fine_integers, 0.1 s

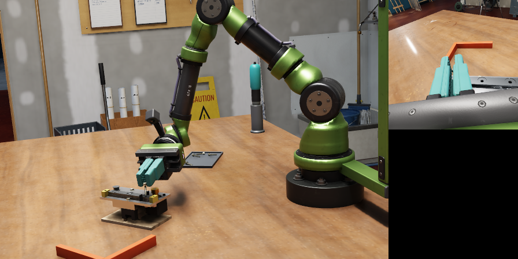R 400 11 99, 50 85 -16, 86 -51 -4, 8. Camera 561 1185 455, -22 -95 -22, -97 24 -7
39994,1063,9852,-17462,-9568,-14508,823

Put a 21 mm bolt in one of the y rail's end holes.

39993,1063,9547,-17430,-9520,-14511,19
